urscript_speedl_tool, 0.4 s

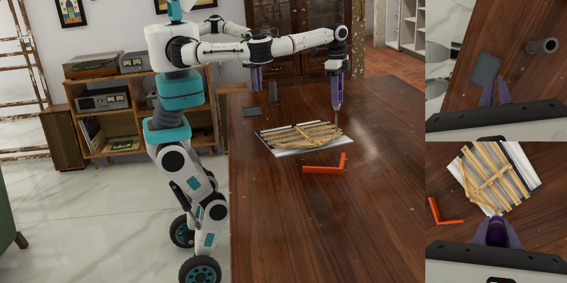R 417 503 1515, -1 100 -1, 57 1 82, 35. L 159 548 2008, 0 100 0, 85 0 53, 12. Base. Camera 663, -5 37 93, 99 13 0

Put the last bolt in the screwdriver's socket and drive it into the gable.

speedl(in_tool([-0.001, 0.000, 0.011, 0.00, 0.00, 0.00]), a=5) # right
rq_move(254) # right
speedl(in_tool([0.000, 0.000, 0.000, 0.00, 0.00, 0.00]), a=5) # left
rq_move(232) # left
set_base([0.000, 0.000, 0.000])
